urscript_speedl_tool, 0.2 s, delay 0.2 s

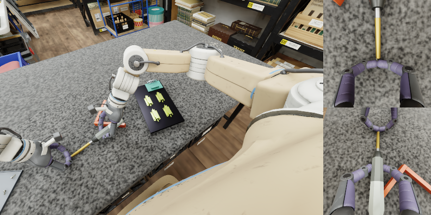R -222 470 243, -49 81 -33, -59 -3 81, 20, tips 0 -18 145, 0 18 146. L -339 515 163, 23 95 19, 60 1 -80, 0, tips 0 7 130, 0 -6 130. Base. Head -37 52. Camera 514, 0 79 61, 100 0 0

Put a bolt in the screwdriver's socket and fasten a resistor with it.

speedl(in_tool([0.009, 0.002, 0.012, 0.00, 0.00, 0.00]), a=5) # right
rq_move(245) # right
set_thumb([0.000, 0.000, 0.000]) # right
set_index([0.000, 0.000, 0.000]) # right
speedl(in_tool([0.000, 0.000, 0.000, 0.00, 0.00, 0.00]), a=5) # left
rq_move(255) # left
set_thumb([0.000, 0.000, 0.000]) # left
set_index([0.000, 0.000, 0.000]) # left
set_base([0.000, 0.000, 0.00])
set_head([0.00, 0.00])
